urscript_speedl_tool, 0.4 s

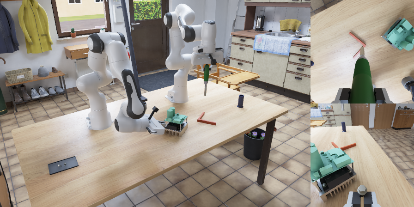R 21 704 1262, 89 22 39, 40 0 -91, 4. L 307 445 1484, 0 100 1, -98 0 -21, 30. Camera 845, -1 41 91, 100 3 0

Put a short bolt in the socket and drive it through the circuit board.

speedl(in_tool([0.002, -0.001, 0.006, 0.00, 0.01, 0.00]), a=5) # right
rq_move(241) # right
speedl(in_tool([0.103, 0.216, -0.004, 0.01, 0.01, 0.05]), a=5) # left
rq_move(254) # left
